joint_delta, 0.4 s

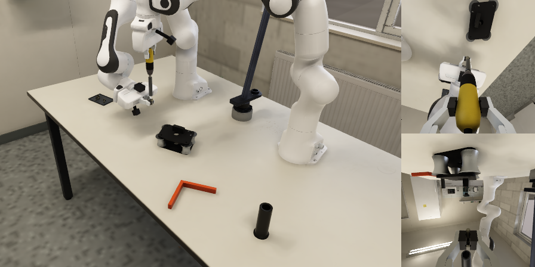R joints -44 27 44 143 62 68 -156, 422 -168 141, -25 94 -21, -97 -26 0, 5. L joints 34 15 24 97 -7 70 0, 420 -157 358, 0 0 -100, 86 50 1, 31. Camera 1164 944 818, -58 -62 -53, -74 67 4

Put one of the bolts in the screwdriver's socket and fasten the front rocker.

R500500500500500500500495 L486499516512496491353469
